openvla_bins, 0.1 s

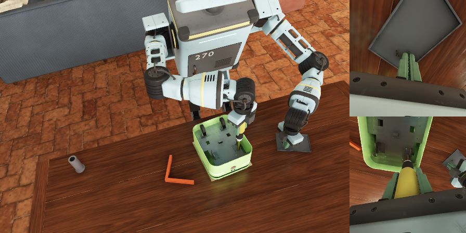R 260 48 1032, 13 63 76, 73 -58 36, 36. L 518 134 1219, 13 63 77, 35 69 -63, 2. Base. Camera 1862, -13 -63 -77

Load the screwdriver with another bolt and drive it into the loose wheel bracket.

128 128 128 129 129 129 59 128 128 128 128 128 128 0 128 128 128
